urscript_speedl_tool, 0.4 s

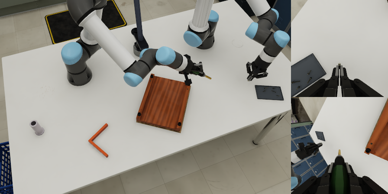R 265 1019 829, 66 71 25, -75 64 17, 28. L 592 1130 880, -21 97 -9, -80 -12 59, 2. Camera 1228, 0 83 55, 100 0 0

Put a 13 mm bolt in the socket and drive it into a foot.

speedl(in_tool([0.000, 0.000, 0.000, 0.00, 0.00, 0.00]), a=5) # right
rq_move(255) # right
speedl(in_tool([0.098, 0.155, 0.047, -0.22, 0.50, 0.82]), a=5) # left
rq_move(254) # left
